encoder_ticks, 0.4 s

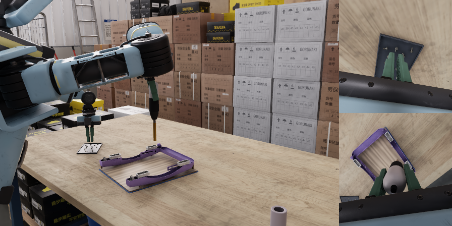R joints 127 41 -89 103 90 -98 93, 519 -214 320, 18 -11 -98, -53 -85 0, 35. L joints 103 44 -105 71 100 -69 -107, 553 332 36, -10 -12 -99, 76 -66 1, 7. Torso joints 438. Base. Camera -234 -1089 514, 67 71 -22, 72 -69 -2
3493,2513,1032,3218,3077,927,3110,35,3225,2549,850,2856,3183,1261,835,7,438,0,0,2048

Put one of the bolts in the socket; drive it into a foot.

3493,2335,1043,3117,3084,913,3236,0,3229,2552,850,2862,3182,1260,838,9,436,0,0,2048
